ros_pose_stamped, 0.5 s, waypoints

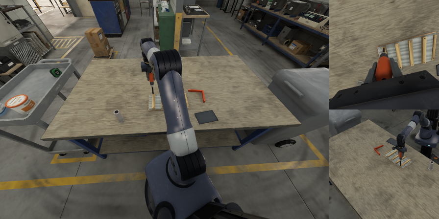R 649 -67 189, -3 0 -100, -31 -95 0, 34. Base. Camera 9 122 688, 55 -25 -80, -42 -91 0
pose: {position: {x: 0.6491, y: -0.0675, z: 0.1891}, orientation: {x: 0.988, y: -0.156, z: -0.014, w: 0.000}}
gripper: {position: 0.0341}
base: {forward: 0.0000, left: 0.0000, turn_left: 0.000}

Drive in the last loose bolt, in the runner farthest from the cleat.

pose: {position: {x: 0.6485, y: -0.0677, z: 0.1842}, orientation: {x: 0.988, y: -0.156, z: -0.018, w: 0.000}}
gripper: {position: 0.0243}
base: {forward: -0.0004, left: -0.0010, turn_left: 0.000}
